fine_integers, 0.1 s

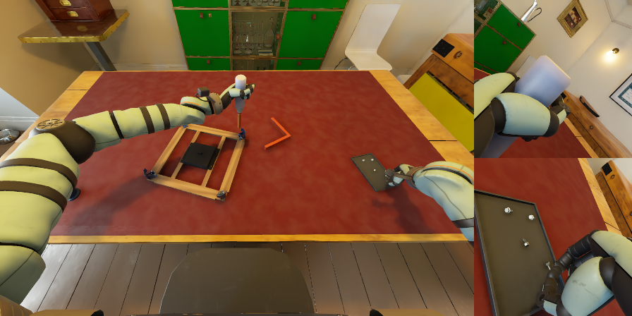R 407 -538 25, 0 -1 -100, 76 -65 0, 0, tips 15 34 90, 16 45 91, 5 38 53. L 599 -62 239, -24 -97 2, -97 24 -6, 0, tips 30 -54 86, 16 -29 62, 4 -27 61. Base. Head 0 46. Camera 170 -2 539, 55 0 -84, 0 -100 0
40699,-53830,2454,28467,13140,-70,0,1481,3357,8952,1582,4472,9090,532,3801,5284,59924,-6194,23896,9782,-13334,10864,0,3048,-5428,8585,1644,-2856,6164,438,-2738,6087,0,0,0,-19,8022

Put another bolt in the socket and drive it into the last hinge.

41022,-52008,4563,27369,13811,-279,0,1529,3681,8779,1686,4131,8913,532,3730,5340,59905,-6183,23937,9813,-13377,10851,0,2828,-6403,7935,1765,-3605,4119,426,-3736,4781,1,-19,-3,-44,8019
